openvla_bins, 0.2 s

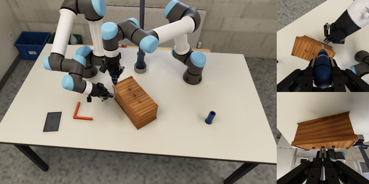R -173 18 1243, 70 25 67, -31 -74 60, 2. L -134 -100 1117, -1 64 77, -85 -41 33, 34. Camera 1197, 0 -63 -78

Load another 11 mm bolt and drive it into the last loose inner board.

126 134 122 129 123 124 0 121 125 113 128 132 132 72
